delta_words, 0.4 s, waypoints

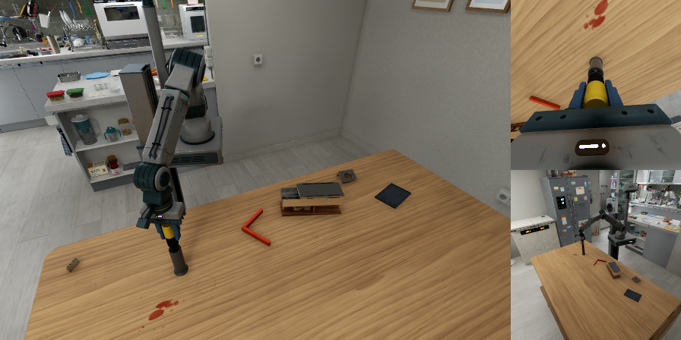R -269 632 535, 1 100 0, -100 1 8, 34. Base. Camera 811, -1 59 81, 100 2 0

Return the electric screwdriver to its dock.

R right 1 down 7 away 1 tipaway 0 close 10 B500500500
